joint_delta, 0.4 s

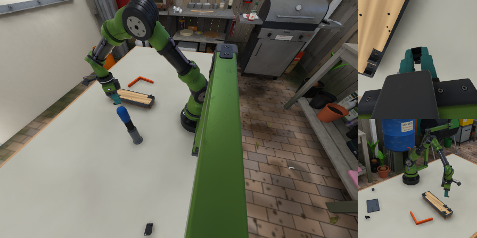R joints -27 33 -31 98 3 65 113, 439 25 87, -1 0 -100, -61 79 0, 17. Camera -3 427 540, 14 -60 -78, -97 -23 0

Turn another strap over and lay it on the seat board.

R486485411543531515690484
